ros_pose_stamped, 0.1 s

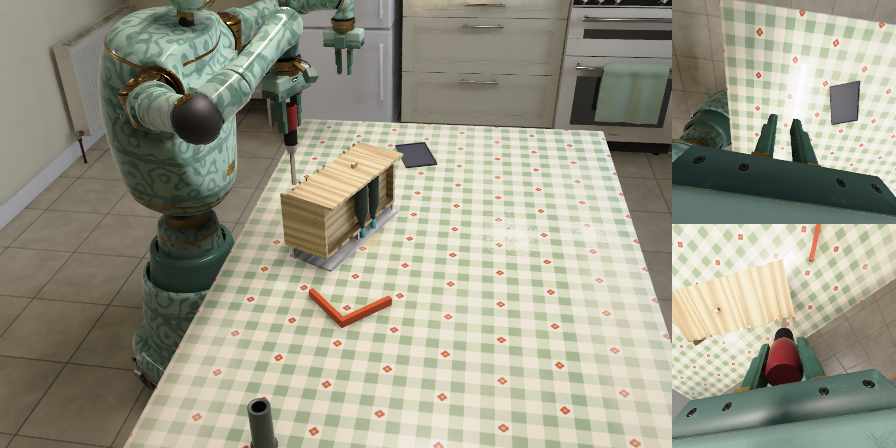R 391 -205 1100, 0 0 -100, -40 -92 0, 36. L 398 375 1013, 0 0 -100, 100 -9 0, 20. Base. Camera 793 -1544 1723, -19 82 -54, 98 20 -4
right_pose: {position: {x: 0.3906, y: -0.2054, z: 1.1003}, orientation: {x: -0.979, y: 0.205, z: 0.001, w: 0.000}}
right_gripper: {position: 0.0361}
left_pose: {position: {x: 0.3978, y: 0.3749, z: 1.0130}, orientation: {x: 0.738, y: 0.674, z: -0.002, w: 0.000}}
left_gripper: {position: 0.0197}
base: {forward: 0.0000, left: 0.0000, turn_left: 0.000}

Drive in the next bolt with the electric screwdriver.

right_pose: {position: {x: 0.3970, y: -0.1906, z: 1.1038}, orientation: {x: -0.979, y: 0.205, z: 0.001, w: 0.001}}
right_gripper: {position: 0.0261}
left_pose: {position: {x: 0.3978, y: 0.3753, z: 1.0127}, orientation: {x: 0.738, y: 0.674, z: -0.002, w: 0.001}}
